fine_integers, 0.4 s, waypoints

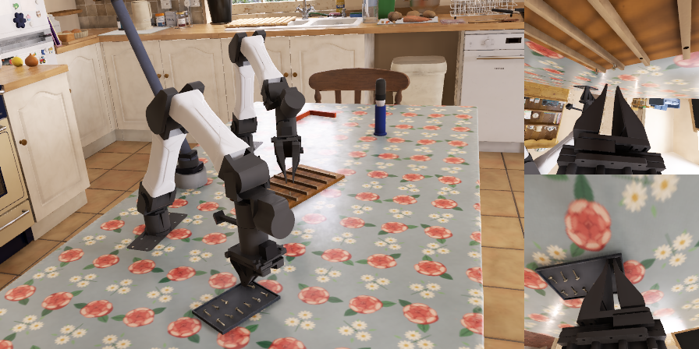R 373 -478 775, 4 -2 -100, 45 89 0, 7. L 342 -62 825, 23 -68 -70, 95 32 0, 15. Camera 767 -1321 1389, -34 86 -38, 94 34 -7
37339,-47844,77529,7246,30121,-186,749,34160,-6220,82479,14119,19691,-5979,1511

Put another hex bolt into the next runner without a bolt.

37338,-47844,77529,7390,30046,-174,40,34160,-6220,82479,14173,19808,-6005,1510
